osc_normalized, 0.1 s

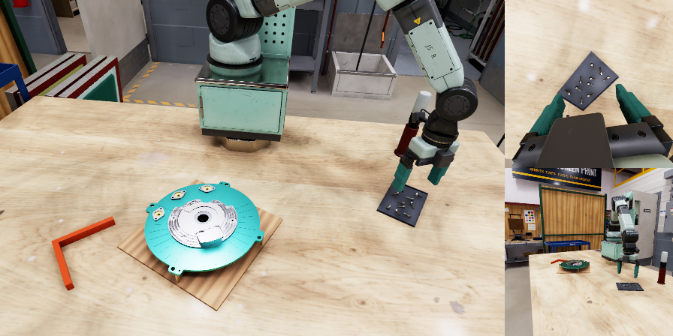R 277 461 93, 0 -1 -100, 37 -93 1, 94. Camera 916 107 600, -78 -6 -62, -11 99 3

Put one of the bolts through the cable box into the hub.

[-0.001, 0.000, -0.005, 0.000, 0.000, 0.000, -1.00]
